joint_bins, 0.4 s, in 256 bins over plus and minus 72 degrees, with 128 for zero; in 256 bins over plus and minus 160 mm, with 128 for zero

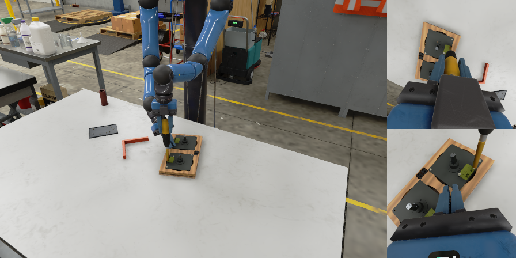R joints -27 31 49 36 -43 129, 630 168 57, 38 64 -67, 86 -51 0, 8. L joints -4 48 59 -4 -99 25, 719 192 209, 14 6 -99, 38 -92 0, 31. Torso joints 687. Base. Camera 1494 615 791, -78 -30 -55, -37 93 1

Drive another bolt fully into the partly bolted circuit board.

128 128 128 128 128 128 24 128 128 127 128 129 128 0 128 128 128 128
